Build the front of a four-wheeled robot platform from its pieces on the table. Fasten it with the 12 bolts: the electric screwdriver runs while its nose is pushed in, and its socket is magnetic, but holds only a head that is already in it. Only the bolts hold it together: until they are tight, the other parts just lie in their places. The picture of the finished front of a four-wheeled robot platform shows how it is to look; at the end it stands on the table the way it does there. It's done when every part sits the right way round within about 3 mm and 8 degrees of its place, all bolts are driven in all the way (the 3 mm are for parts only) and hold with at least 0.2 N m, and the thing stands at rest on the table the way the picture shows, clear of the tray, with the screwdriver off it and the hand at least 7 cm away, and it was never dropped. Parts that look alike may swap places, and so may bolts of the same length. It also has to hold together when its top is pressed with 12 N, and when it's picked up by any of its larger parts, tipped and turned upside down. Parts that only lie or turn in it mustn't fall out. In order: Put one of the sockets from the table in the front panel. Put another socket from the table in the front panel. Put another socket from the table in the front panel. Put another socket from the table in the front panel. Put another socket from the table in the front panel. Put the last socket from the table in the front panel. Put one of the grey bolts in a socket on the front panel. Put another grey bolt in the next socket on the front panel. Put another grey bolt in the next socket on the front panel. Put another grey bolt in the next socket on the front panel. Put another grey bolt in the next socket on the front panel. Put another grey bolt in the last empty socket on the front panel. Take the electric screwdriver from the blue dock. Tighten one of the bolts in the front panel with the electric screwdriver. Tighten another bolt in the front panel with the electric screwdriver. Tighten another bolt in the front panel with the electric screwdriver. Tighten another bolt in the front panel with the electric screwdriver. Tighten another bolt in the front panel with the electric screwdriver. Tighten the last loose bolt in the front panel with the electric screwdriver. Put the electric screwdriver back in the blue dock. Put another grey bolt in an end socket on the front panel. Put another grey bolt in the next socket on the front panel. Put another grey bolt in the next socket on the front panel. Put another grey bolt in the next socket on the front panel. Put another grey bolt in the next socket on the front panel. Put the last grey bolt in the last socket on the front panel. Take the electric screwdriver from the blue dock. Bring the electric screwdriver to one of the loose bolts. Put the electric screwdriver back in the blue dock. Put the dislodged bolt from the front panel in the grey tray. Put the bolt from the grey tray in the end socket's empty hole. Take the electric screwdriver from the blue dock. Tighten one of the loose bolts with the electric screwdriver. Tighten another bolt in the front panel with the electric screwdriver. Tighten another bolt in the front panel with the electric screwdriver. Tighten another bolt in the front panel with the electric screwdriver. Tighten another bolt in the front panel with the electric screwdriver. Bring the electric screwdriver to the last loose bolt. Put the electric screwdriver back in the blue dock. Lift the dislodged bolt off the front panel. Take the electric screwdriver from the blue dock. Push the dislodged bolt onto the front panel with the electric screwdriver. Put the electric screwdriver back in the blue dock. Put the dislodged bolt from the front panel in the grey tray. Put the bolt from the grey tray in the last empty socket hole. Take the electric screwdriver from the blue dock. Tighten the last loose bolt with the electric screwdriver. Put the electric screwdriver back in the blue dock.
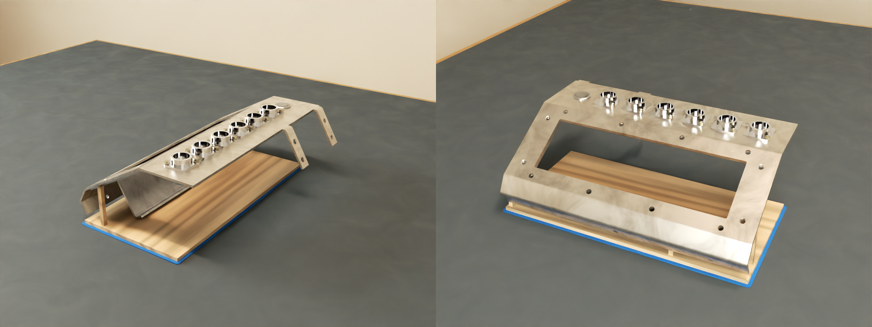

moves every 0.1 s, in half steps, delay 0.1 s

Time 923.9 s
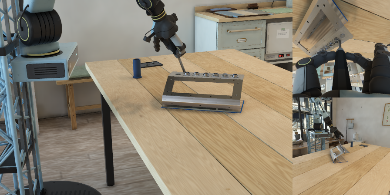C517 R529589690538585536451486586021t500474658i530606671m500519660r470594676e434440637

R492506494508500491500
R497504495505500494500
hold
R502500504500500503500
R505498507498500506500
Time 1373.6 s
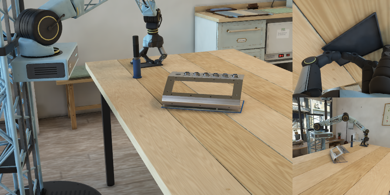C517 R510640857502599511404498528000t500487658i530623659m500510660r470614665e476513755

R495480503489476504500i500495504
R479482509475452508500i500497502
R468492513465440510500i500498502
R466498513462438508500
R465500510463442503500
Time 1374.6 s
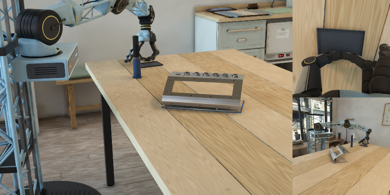C517 R499637860499596472407489466000t500488657i530616664m500509659r470614665e461541774

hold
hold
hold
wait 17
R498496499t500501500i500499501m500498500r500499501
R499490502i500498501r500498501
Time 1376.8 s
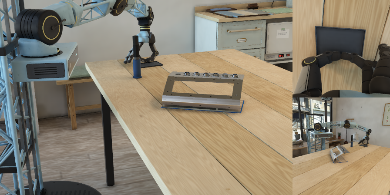C517 R498638861500596471407490466000t500488657i530614665m500509659r470614665e460542775

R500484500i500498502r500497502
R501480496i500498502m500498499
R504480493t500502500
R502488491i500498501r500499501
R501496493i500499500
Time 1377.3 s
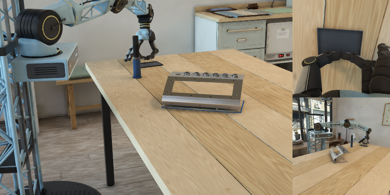C517 R498634860500596472407490466000t500488658i530612667m500508660r470611667e460538774

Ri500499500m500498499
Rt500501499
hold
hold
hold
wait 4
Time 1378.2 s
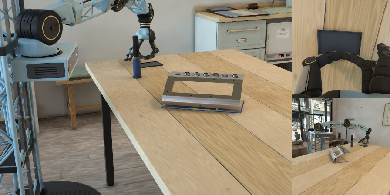C517 R499634859500596471407490466000t500488658i530610668m500509660r470611668e461537773

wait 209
R501494498503512500500t500500499i500503498m500499499r500502498
R505486497503528500500t500497500i500509494m500503500r500508494
R511482493506550499500t500495500i500513490m500506500r500513490
R514490493510572498500r500512491
R515494492511584496500i500507494
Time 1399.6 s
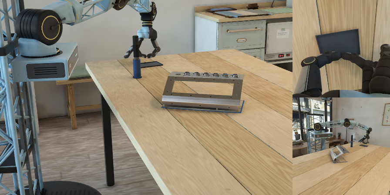C517 R500631859494597476401492492003t500485657i530620661m500512659r470620661e463535772

R512494492509586495500
R509496492508586494500
R511496493508586494500
R511496493506586492500
R509498492504586493500
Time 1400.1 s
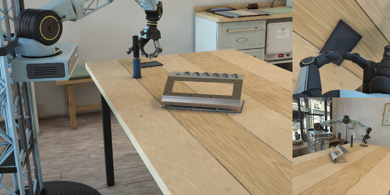C517 R503630857487599492426496567008t500483657i530624657m500514660r470624658e470522763

R508498494502586491500
R509498495502586491500
R509498495501586490500
R511498493498584490500
R509500495495582491500
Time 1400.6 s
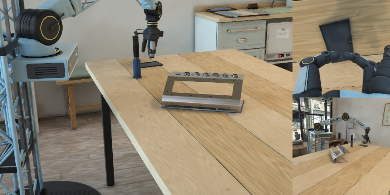C517 R505630856494600501498499600008t500483657i530624657m500514660r470624658e467510761

R512504495495578491500
R514506496497556495500
R514506493497528497500
R511506493498510499500
hold
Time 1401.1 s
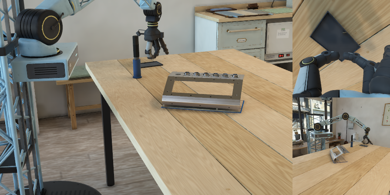C517 R509632855499600499547501588008t500483657i530624657m500514660r470623658e461509764

hold
R500500500
hold
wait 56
R499500502500496500500t500503500m500498500
R491498508500486500500t500505500m500496500
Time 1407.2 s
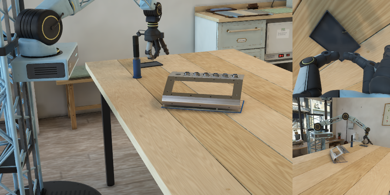C517 R509632855499600499547501589008t500483657i530624657m500514660r470623658e461509765

R484498516500468500500m500496500
R483500517501446498500t500504500m500496500
R484502516501428498500t500504500m500496500
R486502514502420501500t500499500m500500501
R488502514502420501500t500500499i500497503m500498499r500499500
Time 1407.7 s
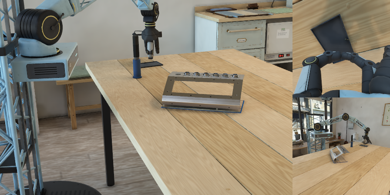C517 R505632859500600500502500600000t500489658i530624657m500510660r470623658e462510765

R490502512500420500500i500495504r500498502
R488500511500420500500t500501500i500494505r500498502
R487502513502420501500t500501500i500494505
R487504513502420501500r500499500
R486502514502422501500i500497502
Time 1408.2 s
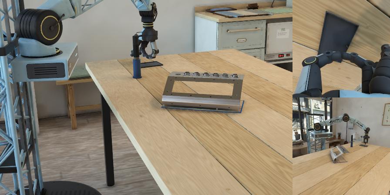C517 R502633862499600500432499574000t500488657i530618662m500509660r470620661e466514764

R486502514500422500500
R484504516500424500500i500499501r500497502
R482506519502434501500
R482508519502462501500
R483510514500486500500
